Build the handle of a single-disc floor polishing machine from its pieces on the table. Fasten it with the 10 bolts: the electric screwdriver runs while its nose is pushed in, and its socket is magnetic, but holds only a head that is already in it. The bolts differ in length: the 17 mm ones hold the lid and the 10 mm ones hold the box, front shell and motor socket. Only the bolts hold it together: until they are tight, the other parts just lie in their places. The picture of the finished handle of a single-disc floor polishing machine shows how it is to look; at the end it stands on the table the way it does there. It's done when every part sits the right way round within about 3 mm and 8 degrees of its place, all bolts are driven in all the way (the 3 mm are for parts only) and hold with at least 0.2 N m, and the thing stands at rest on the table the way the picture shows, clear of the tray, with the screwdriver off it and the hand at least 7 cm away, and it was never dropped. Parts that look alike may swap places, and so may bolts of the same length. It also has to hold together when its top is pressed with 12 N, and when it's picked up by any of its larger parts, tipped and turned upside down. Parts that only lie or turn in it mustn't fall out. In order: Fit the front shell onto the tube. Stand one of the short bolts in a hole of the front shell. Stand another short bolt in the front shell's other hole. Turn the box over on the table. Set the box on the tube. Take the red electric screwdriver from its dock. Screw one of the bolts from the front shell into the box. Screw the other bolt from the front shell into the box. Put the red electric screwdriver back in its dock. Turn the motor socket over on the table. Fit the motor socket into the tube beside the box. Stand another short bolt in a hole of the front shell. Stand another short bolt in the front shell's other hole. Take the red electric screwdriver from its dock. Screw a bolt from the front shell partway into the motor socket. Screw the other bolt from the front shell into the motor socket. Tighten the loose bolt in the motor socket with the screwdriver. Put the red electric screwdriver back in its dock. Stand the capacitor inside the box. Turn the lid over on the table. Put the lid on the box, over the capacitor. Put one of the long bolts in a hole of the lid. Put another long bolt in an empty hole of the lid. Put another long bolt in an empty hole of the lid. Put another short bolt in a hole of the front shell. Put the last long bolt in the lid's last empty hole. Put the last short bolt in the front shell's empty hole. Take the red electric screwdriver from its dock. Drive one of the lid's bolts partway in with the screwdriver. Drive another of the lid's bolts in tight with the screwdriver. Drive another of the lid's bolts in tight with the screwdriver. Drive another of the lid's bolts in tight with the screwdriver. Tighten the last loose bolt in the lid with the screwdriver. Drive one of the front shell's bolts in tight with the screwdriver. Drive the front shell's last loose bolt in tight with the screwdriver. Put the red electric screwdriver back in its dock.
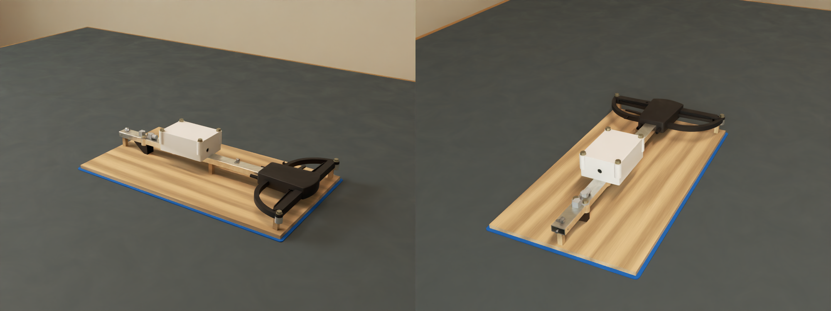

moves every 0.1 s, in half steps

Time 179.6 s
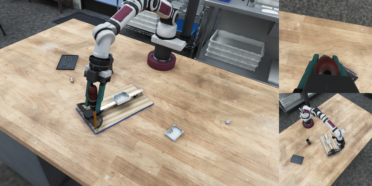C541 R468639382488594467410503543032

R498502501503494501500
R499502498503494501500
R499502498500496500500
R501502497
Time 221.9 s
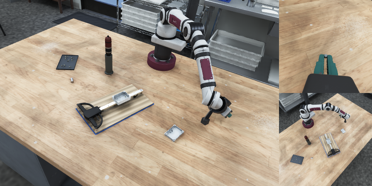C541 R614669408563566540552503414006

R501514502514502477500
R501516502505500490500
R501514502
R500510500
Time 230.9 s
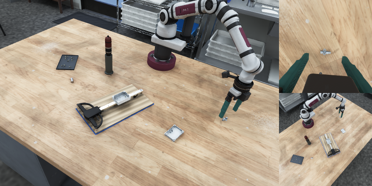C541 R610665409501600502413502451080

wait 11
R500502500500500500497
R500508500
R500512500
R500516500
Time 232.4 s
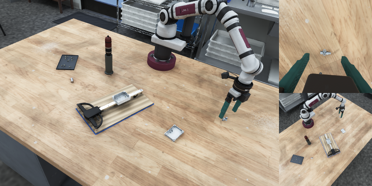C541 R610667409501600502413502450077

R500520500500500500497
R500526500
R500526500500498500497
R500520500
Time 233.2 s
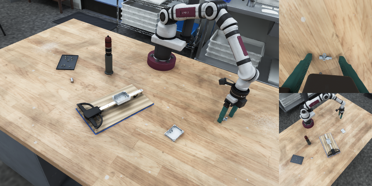C541 R610675409501600502413502450065

R500506500500500500497
R500502500
R500500500500500500497
hold
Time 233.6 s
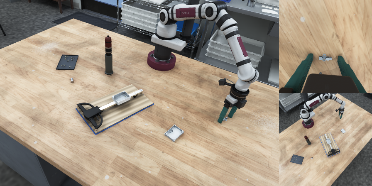C541 R610675409501600502413502450059

R500500500500500500497
hold
R500500500500500500497
hold
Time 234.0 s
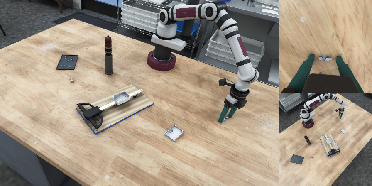C541 R610675409501600502413502450053

R500500500500500500497
R500500500500500500495
R500500500500500500495
R500500500500500500495
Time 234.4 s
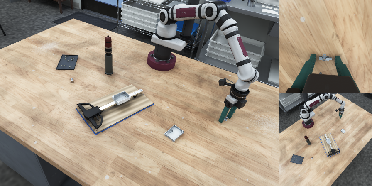C541 R610675409501600502413502450045

R500500500500500500495
R500500500500500500495
R500500500500500500495
R500500500500500500495
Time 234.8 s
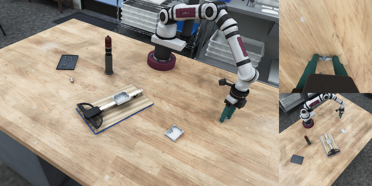C541 R610675409501600502413502450035

R500500500500500500495
R500500500500500500495
R500500500500500500495
hold
R500500500500500500495
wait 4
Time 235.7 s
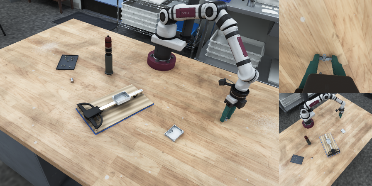C541 R610675409501600502413502450029

R500500500500500500504
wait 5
R500496500
R500486500
R494472502
R478458505
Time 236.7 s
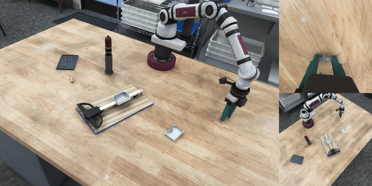C541 R609672409501600502413502450029

R455454510502498499500
R424466520
R404478527501496502500
R396486529501496502500
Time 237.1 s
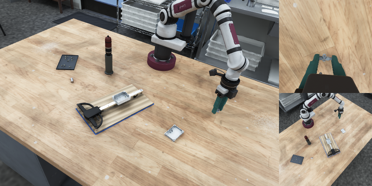C541 R595665412503600501414503448029

R395490527501496504500
R396492529503496503500
R396492529503496503500
R394490530501496502500
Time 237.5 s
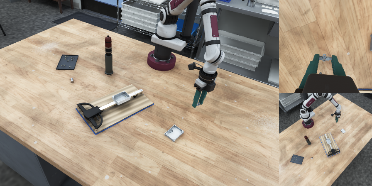C541 R574663418502600502416503446029

R392490530501496502500
R392492528501496504500
R391492527
R392492528501496504500
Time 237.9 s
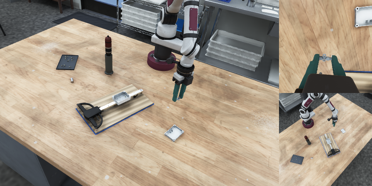C541 R551661424502600502417503444029

R392492530
R390490531503496503500
R390488531503496503500
R390490529501496502500
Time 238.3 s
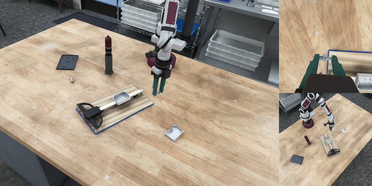C541 R529659430502600502419503442029

R393492528501496502500
R405494526501496504500
R423502523
R446522515501498504500
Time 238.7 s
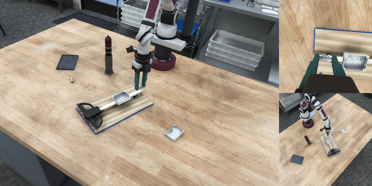C541 R510658435502600502420503440029

R470534510
R487532504
R496522501
R499512498
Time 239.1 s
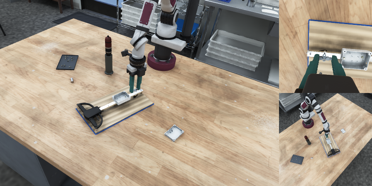C541 R506664437501600503421502439029

R500504500
hold
hold
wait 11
R498502501
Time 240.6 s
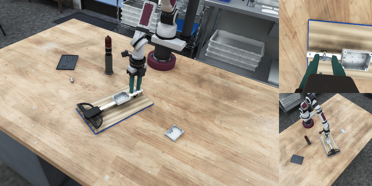C541 R506664437501600503421502439029

R498506501
R498508501
R500510500
R500512500
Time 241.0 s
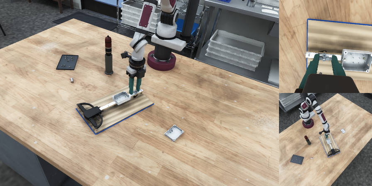C541 R505666437501600503421502439029

R500510500
R500506500
R500504500
R500504500
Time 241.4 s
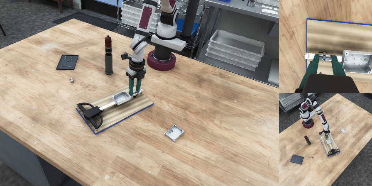C541 R505668437501600503421502439029

hold
R500502500
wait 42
R500502500500500500514
R500502500500500500511
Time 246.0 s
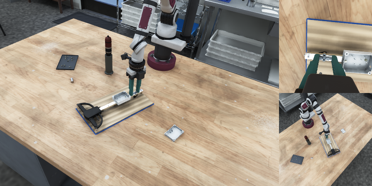C541 R505668437501600503421502439036

hold
hold
hold
R500498500
R500496500
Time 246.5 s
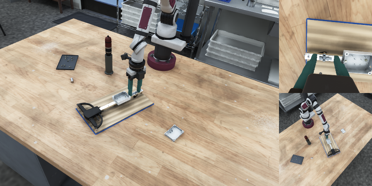C541 R505668437501600503421502439040

R500492500
R500488500
R500482500
R500480500500500500495
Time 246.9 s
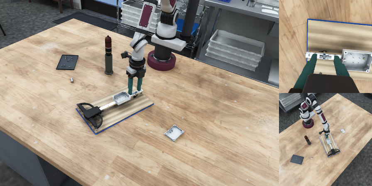C541 R505665437501600503421502439040

R498476501
R494472500
R472472505500504500504
R447476511500508500504
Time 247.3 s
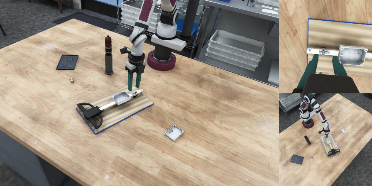C541 R503660437501600502420502440033

R420484519500512500504
R399492526500514500504
R391498535500514500504
R389500542499516503504
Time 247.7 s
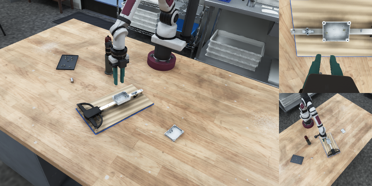C541 R484657442503600502415503448021

R394500549499516503504
R397500552501516502504
R400502555501516502500
R399504558501516502500
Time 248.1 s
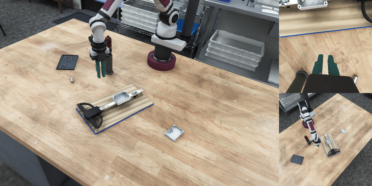C541 R462657453504600500409503458011

R402506563501516502500
R406508568501516502500
R407510572499516503500
R410510573499516503503
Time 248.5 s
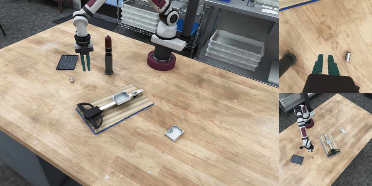C541 R442659467504600499405503469011

R412512579501516502500
R415514582501516502500
R421516586501516502496
R425516587499518503500
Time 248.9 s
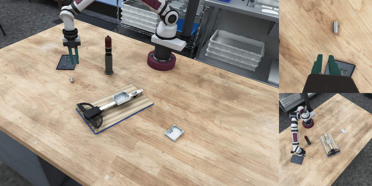C541 R425661484504600498402504480014

R429518588499516503500
R433522591501516504500
R439522591501514504500
R444520587501514502500
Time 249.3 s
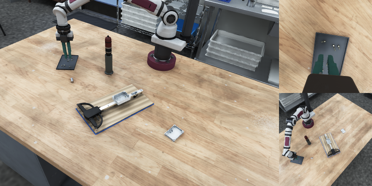C541 R411665503503600496400503491010

R457522570501510502500
R470528552501508502500
R484528528
R493524511
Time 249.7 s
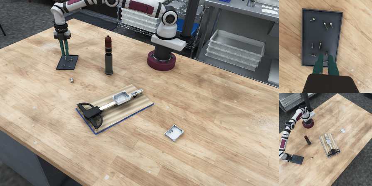C541 R405670515503600496400503497010

R496516501
hold
hold
hold
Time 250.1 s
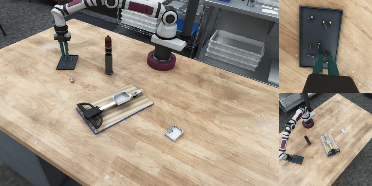C541 R405672515502600496400502497010

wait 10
R500502500500502500500
R500506500
R500508500500504500500
R500508500500504500500
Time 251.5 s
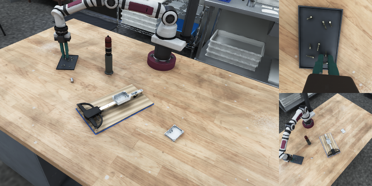C541 R405673515502600496400502499010

R499508498500504500500
R499508498
R499506498500502500500
hold
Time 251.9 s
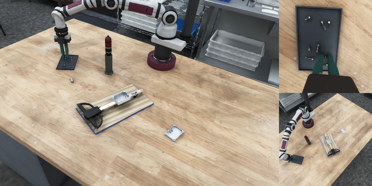C541 R405675514502600496400502501010

hold
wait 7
R500502500500500500496
hold
R500502500500500500497
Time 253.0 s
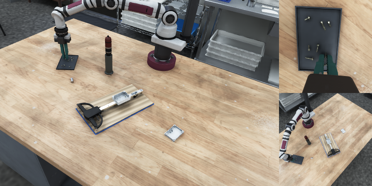C541 R405675514502600496400502501006

R500502500500500500497
hold
hold
hold
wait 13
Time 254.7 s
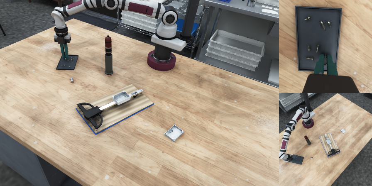C541 R404675514502600496400502501006

R500490500
R499478498
R508464480504492501500
R520456458513482500500
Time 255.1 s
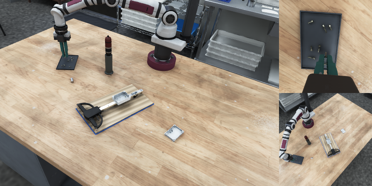C541 R406669512502600499400502497006

R534458430521470502500
R543468411527460504500
R547474399529456505500
R546476395530456507500
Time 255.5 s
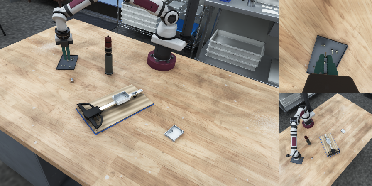C541 R414662493496598518405501470006

R546478395529456512500
R549480396528454514500
R553482397526454515500
R556484398524456517500
